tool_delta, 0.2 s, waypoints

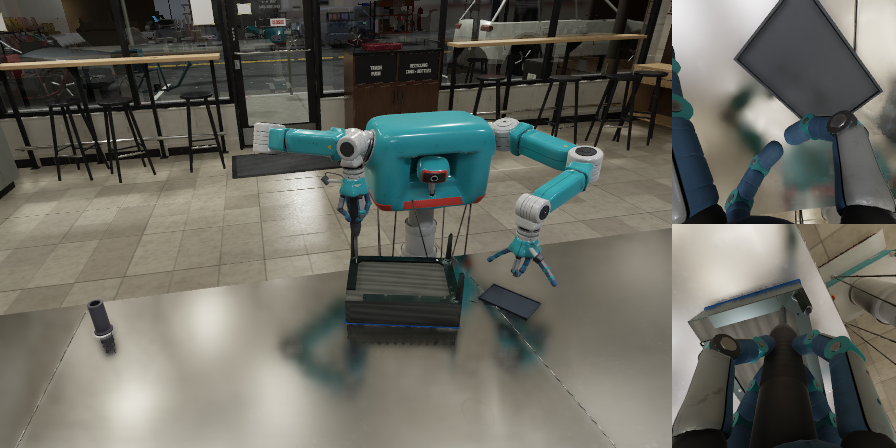R 41 554 1151, 3 100 0, 92 -3 39, 25, tips 0 -19 122, 18 0 122, 0 19 122, -19 0 122. L 520 721 1079, 0 100 0, -71 0 -71, 7, tips 0 10 112, 96 0 108, 0 -11 111, -96 0 109. Base. Camera 793, -1 45 89, 100 3 0

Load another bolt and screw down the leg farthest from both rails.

R500500502500500500486t500525485i466497474m501465474r535497475 L500500500500500500501t500500500i500500500m500500500r500500500 B500500500
